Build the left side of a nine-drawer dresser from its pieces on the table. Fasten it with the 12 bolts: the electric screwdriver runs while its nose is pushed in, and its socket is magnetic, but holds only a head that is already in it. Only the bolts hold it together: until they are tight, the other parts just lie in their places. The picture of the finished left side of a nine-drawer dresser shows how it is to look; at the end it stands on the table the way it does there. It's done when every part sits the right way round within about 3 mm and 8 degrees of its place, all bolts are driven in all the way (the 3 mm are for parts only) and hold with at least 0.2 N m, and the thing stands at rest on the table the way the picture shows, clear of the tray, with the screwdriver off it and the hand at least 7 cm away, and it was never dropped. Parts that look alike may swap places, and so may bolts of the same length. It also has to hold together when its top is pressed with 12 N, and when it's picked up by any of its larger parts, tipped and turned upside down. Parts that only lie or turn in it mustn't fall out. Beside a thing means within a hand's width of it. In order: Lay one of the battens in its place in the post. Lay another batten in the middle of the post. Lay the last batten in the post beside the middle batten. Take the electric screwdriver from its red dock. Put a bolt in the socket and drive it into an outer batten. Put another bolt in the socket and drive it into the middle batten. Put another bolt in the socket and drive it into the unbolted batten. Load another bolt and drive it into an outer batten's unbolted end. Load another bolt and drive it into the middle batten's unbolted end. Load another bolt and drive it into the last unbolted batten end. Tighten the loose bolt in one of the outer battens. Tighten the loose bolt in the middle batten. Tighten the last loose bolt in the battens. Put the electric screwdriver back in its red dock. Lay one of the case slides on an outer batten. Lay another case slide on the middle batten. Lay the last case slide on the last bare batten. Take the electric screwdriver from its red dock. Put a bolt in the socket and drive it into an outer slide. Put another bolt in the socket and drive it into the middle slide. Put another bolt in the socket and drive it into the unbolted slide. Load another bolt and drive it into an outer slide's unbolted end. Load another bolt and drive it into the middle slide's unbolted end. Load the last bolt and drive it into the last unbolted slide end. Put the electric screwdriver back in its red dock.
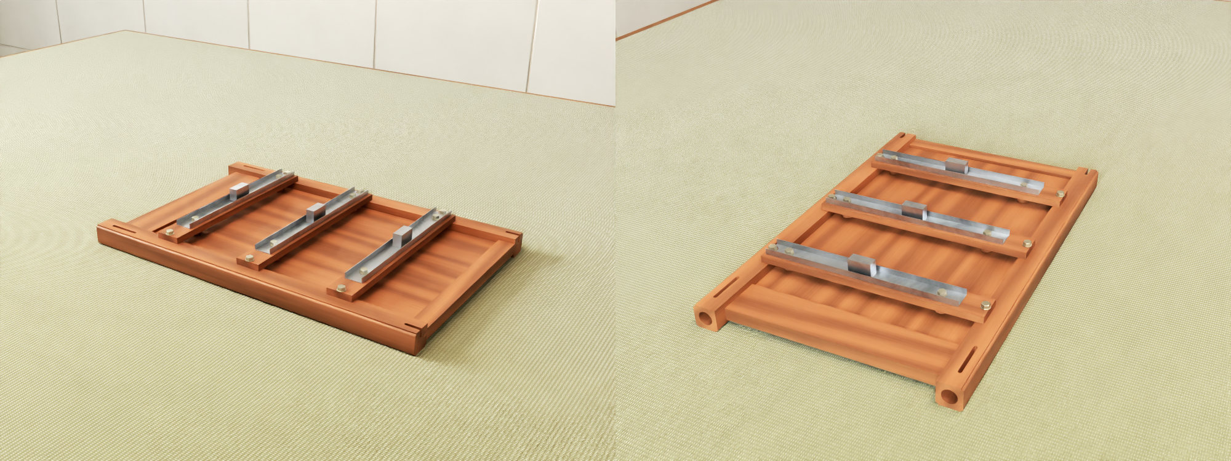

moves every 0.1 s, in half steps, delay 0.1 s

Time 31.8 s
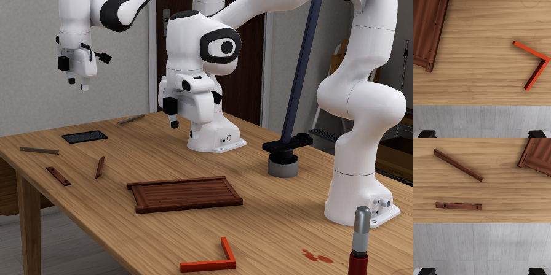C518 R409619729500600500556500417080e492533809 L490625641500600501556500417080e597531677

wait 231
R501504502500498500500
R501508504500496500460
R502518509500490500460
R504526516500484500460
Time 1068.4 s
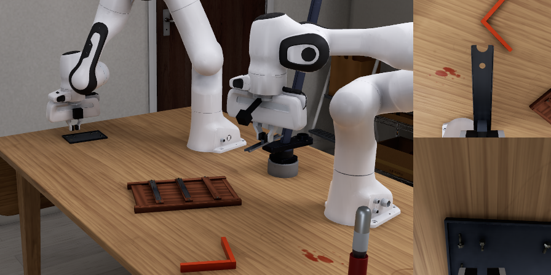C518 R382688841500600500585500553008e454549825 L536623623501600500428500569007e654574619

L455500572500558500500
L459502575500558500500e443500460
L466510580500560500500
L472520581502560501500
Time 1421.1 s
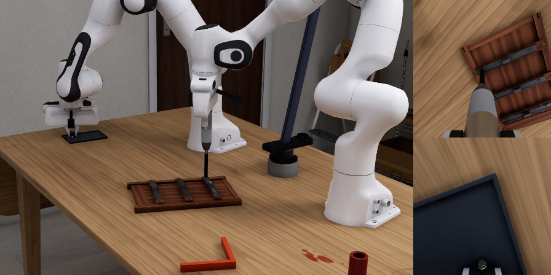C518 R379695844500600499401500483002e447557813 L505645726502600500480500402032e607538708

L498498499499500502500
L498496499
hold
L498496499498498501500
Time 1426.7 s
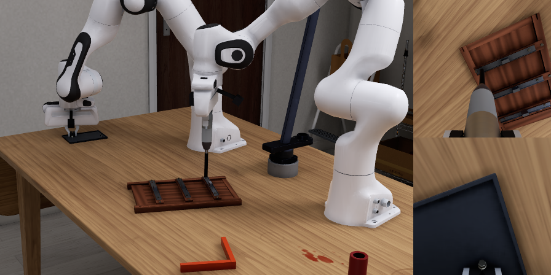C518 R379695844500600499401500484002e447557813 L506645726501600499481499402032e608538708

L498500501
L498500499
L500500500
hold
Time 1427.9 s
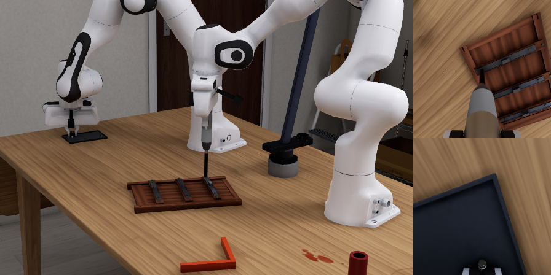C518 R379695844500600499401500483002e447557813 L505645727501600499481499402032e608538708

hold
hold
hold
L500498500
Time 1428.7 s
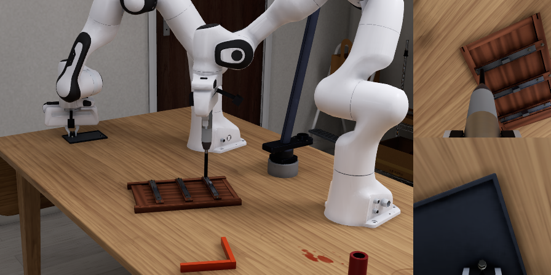C518 R379695844500600499401500484002e447557813 L505645727501600499481499402032e608538708

hold
L502498501
hold
L499500502
hold
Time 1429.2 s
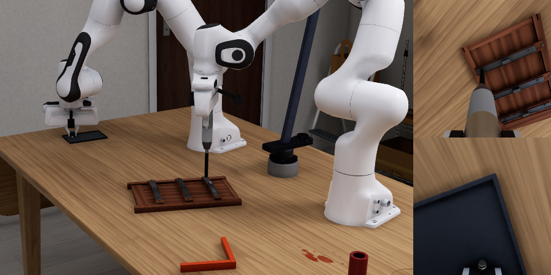C518 R379695844500600499401500483002e447557813 L506645727501600499481499402032e609538708

L500502500
hold
hold
hold
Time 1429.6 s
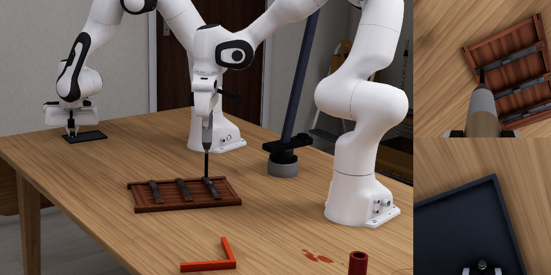C518 R379695844500600499401500483002e447557813 L506645727501600499481499402032e608538708

hold
hold
hold
hold
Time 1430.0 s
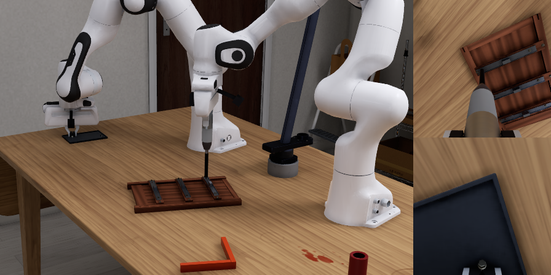C518 R379695844500600499401500483002e447557813 L506645727501600499481499402032e609538708

hold
hold
hold
hold
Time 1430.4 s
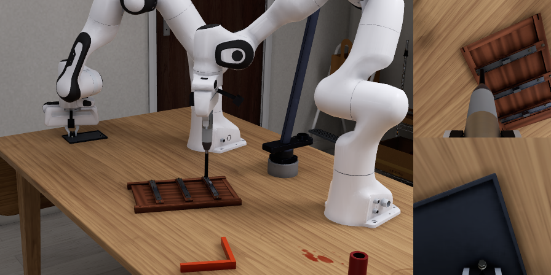C518 R379695844500600499401500483002e447557813 L506645727501600499481499402032e609538708

hold
L500498500502500499500
L500496500
hold
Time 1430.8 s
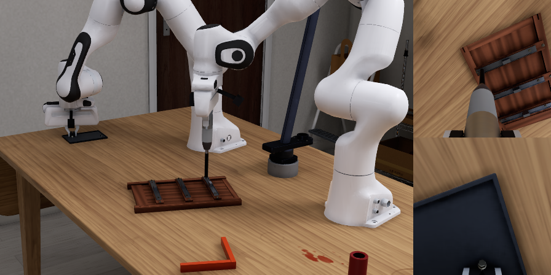C518 R379695844500600499401500483002e447557813 L506645727501600499481499402032e608538708

L500496500
L498498499
L496498499
L496498499
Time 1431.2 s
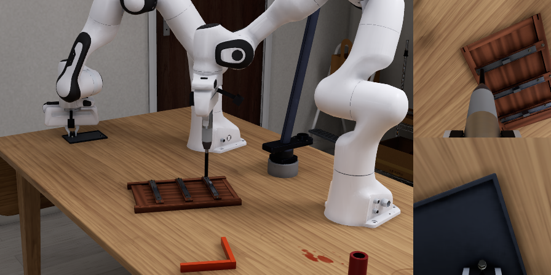C518 R379695844500600499401500484002e447557813 L506645726501600499481500402032e608538708

hold
hold
L500500500
L500502500
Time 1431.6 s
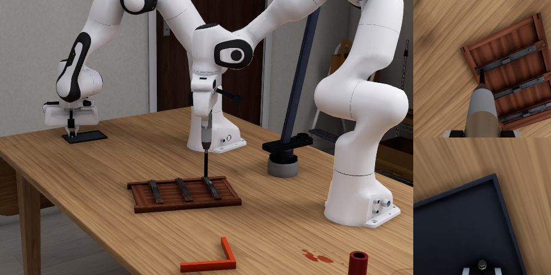C518 R379695844500600499401500483002e447557813 L505645726502600500481500402032e608538708

L501502498
hold
hold
hold
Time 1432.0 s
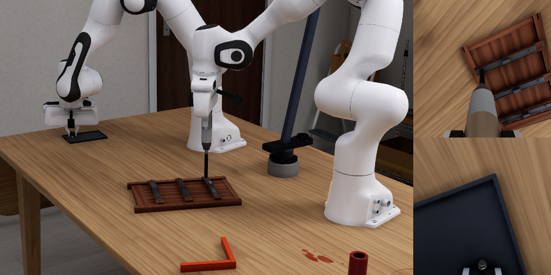C518 R379695844500600499401500483002e447557813 L505645726502600500481500402032e608538707

hold
hold
hold
hold
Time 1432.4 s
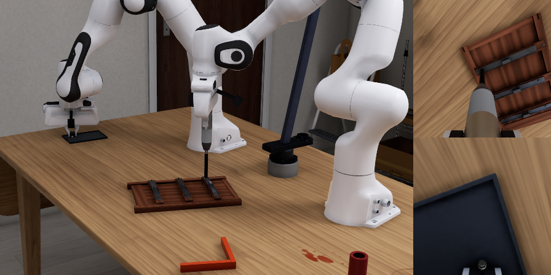C518 R379695844500600499401500484002e447557813 L505645726502600500481500402032e608538707

hold
hold
hold
hold
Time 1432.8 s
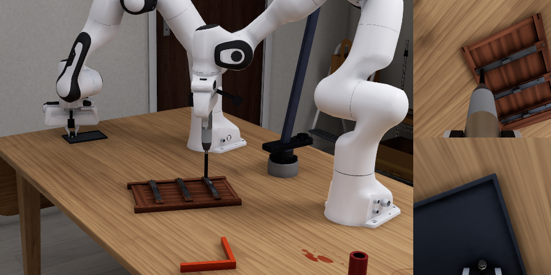C518 R379695844500600499401500484002e447557813 L505645726502600500481500402032e608538707

hold
L500500500
L501504498
L502506499
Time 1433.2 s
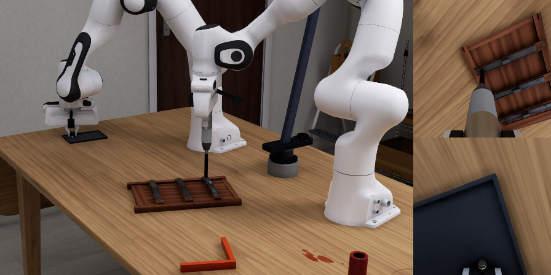C518 R379695844500600499401500484002e447557813 L505645726502600500481500402032e607538707

L502508499
L504508499
L504508499
hold
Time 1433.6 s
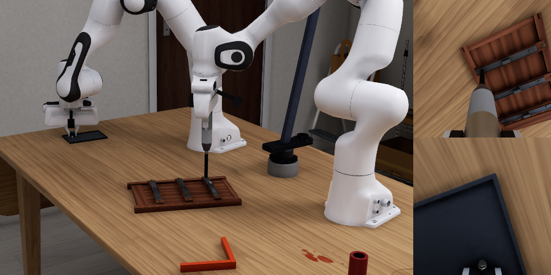C518 R379695844500600499401500483002e447557813 L506646726501600500481500402032e607538707

hold
hold
L504508499
hold
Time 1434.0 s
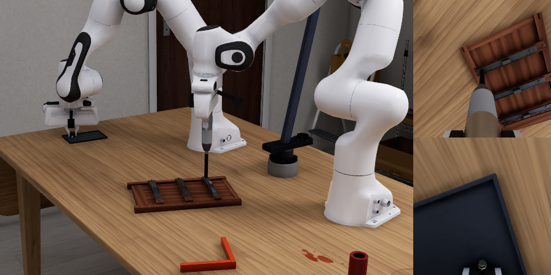C518 R379695844500600499401500484002e447557813 L506646726501600500481500402032e608538707

hold
hold
hold
hold
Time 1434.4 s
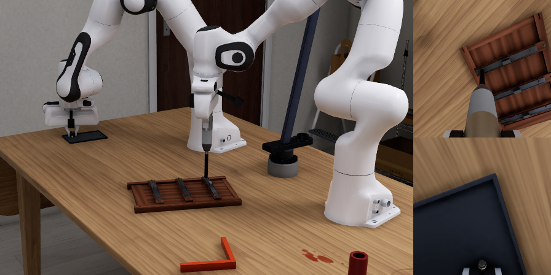C518 R379695844500600499401500484002e447557813 L506646726501600500481500402032e608538707

hold
hold
hold
hold
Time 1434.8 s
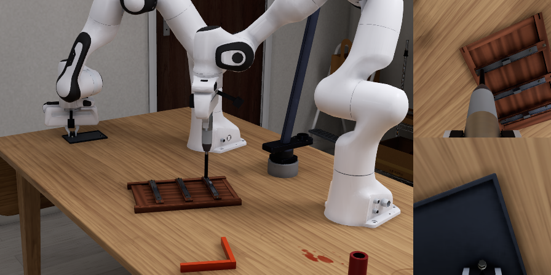C518 R379695844500600499401500484002e447557813 L506646726501600500481500402032e608538707

hold
hold
R500498500
R502494501 L504508499
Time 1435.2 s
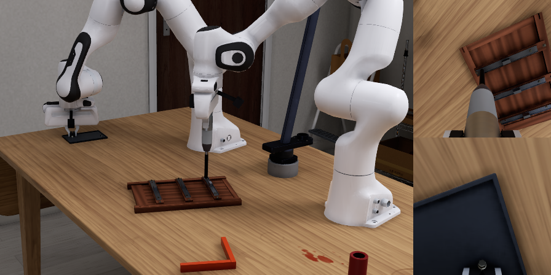C518 R379695844500600499401500484002e447557813 L506646726501600500481500402032e608538707

R505486497
R509478490499498498500 L502508499
R518470476497496497500
R528466462495496496500
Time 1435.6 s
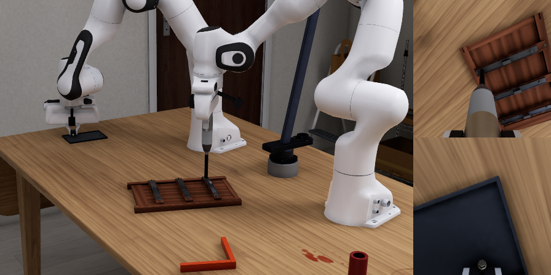C518 R381691843501600499402500483002e450553813 L506647726501600500481500402032e607538707

R541464446493494494500
R552464432492492491500
R558466424490490493500
R563470421490490493500
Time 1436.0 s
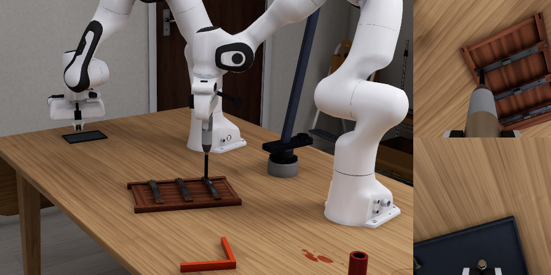C518 R390684831505600494403503478002e462544812 L506647726501600500481500402032e607538707

R564474419488490490500
R564476417488490490500
R564482417488488492500
R565488415488488492500 L504506499
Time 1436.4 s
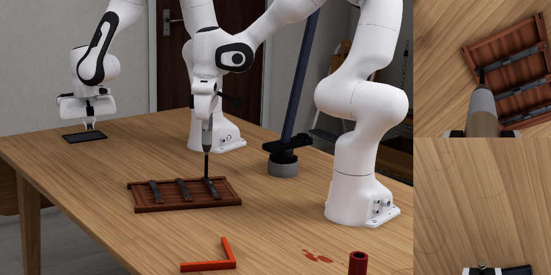C518 R404678813510599486405506470002e473538814 L506647726501600500481500402032e607538707

R565494415486490490500
R563494414488490492500 L502506499
R563498414488490492500 L502506499
R560500418488490492500
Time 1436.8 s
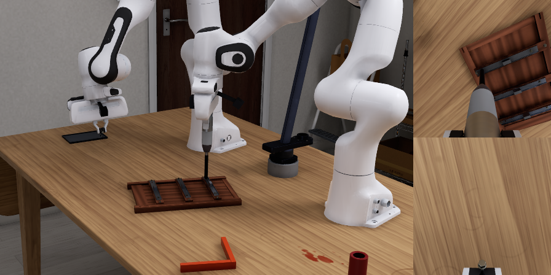C518 R418676795517596479408508462002e480535813 L506647726501600500481500402032e607538707

R560502418485490494500
R561502416485490494500 L504506499
R563502416485490494500 L504508499
R561500416485490494500
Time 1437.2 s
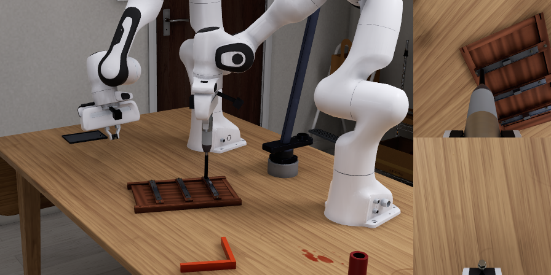C518 R431677777523593471411508455002e484535810 L506647726501600500481500402032e607538707

R561500416487490494500
R562502418487490494500
R566504419485492494500
R566504418485492494500
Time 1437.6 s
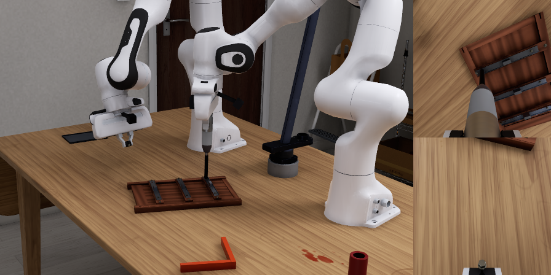C518 R444677760529589464415507448002e486535805 L506647726501600500481500402032e607538707

R566506418485490495500
R566506418485490495500
R568508418487492496500
R566510419487492496500
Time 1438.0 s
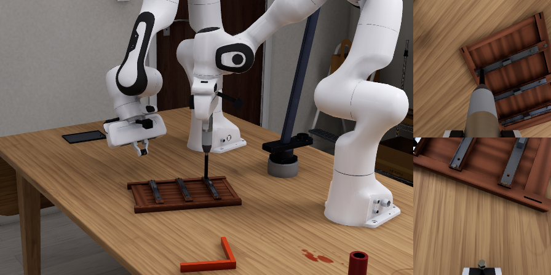C518 R459678742535584457419504442002e487537798 L506647726501600500481500402032e607538707

R558514425487492496500
R549518435489494497500
R540520449490496497500
R530522461494498498500
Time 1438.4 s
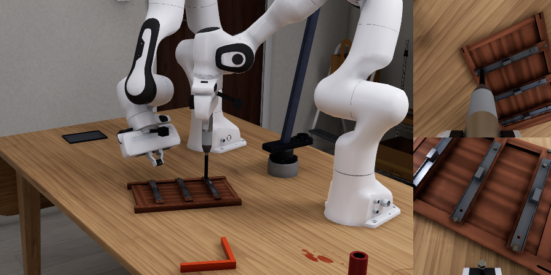C518 R471682727539579452422501438002e485541790 L506647726501600500481500402032e607538707

R518524474496498499500
R511522484
R504516493
hold
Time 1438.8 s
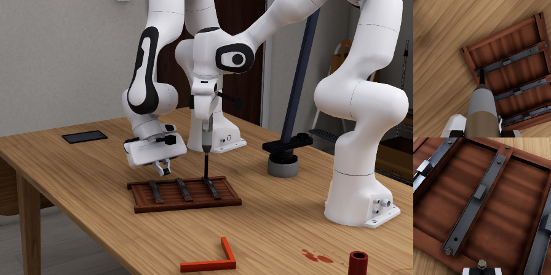C518 R475686722540577451423500437002e483544784 L506647726501600500481500402032e607538707

R500504500
hold
hold
hold
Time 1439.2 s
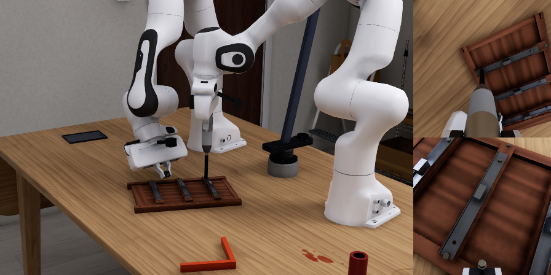C518 R475687722540577451422500437002e483544784 L506647726501600500481500402032e607538707

hold
hold
hold
hold
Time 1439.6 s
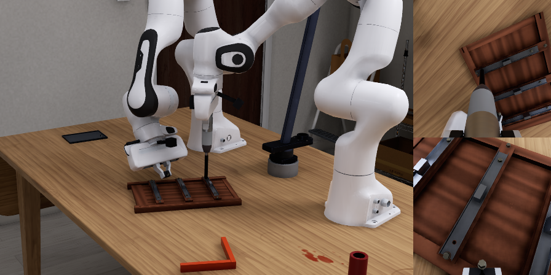C518 R475687722540577451422500437002e483544784 L506647726501600500481500402032e607538707

hold
hold
hold
hold
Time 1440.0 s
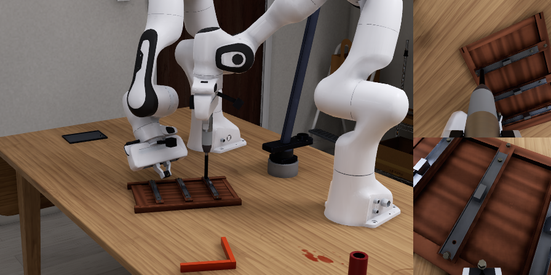C518 R475687722540577451422500437002e483544784 L506647726501600500481500402032e607538707

hold
hold
hold
hold
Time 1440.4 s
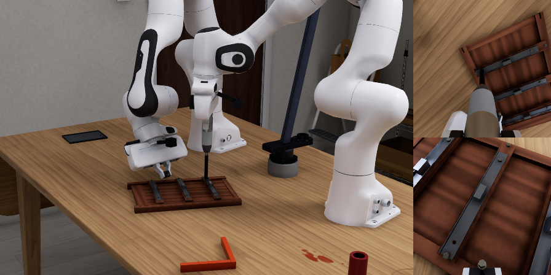C518 R475687722540577451422500437002e483544784 L506647726501600500481500402032e607538707

hold
hold
hold
hold
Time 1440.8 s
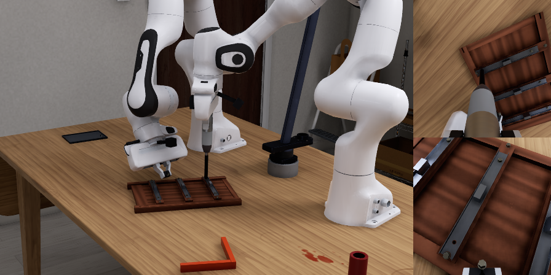C518 R475687722540577451422500437002e483544784 L506647726501600500481500402032e607538707

hold
hold
hold
hold
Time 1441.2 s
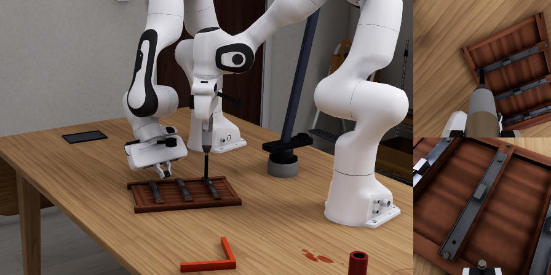C518 R475687722540577451422500437002e483544784 L506647726501600500481500402032e607538707

hold
hold
hold
hold
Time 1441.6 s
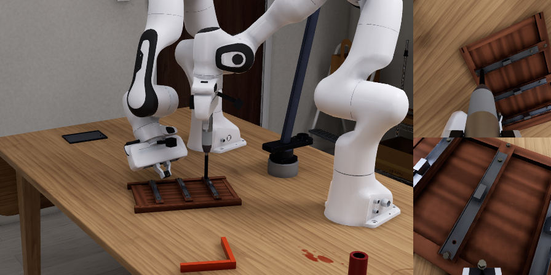C518 R475687722540577451422500437002e483544784 L506647726501600500481500402032e607538707

hold
hold
hold
hold
